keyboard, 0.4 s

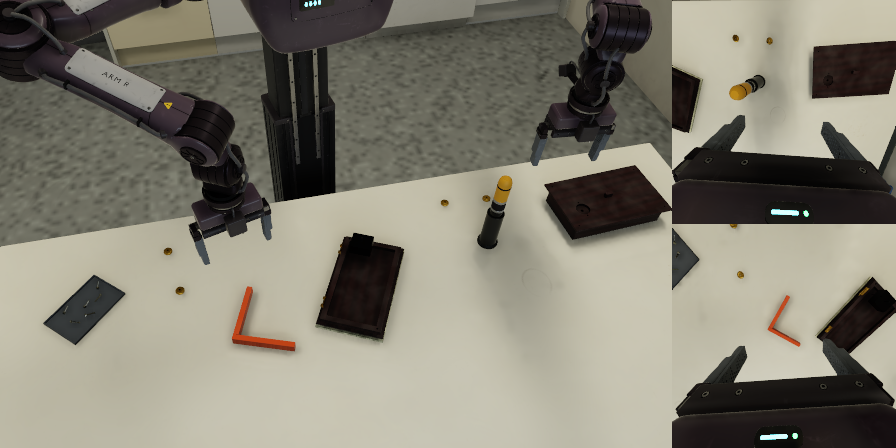R -188 845 656, 0 100 0, 89 0 46, 110. L 450 811 849, 0 100 1, 99 0 11, 110. Base. Camera 1100, -1 77 64, 100 1 0

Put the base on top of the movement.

L> d74 f28 w39 e25 x42
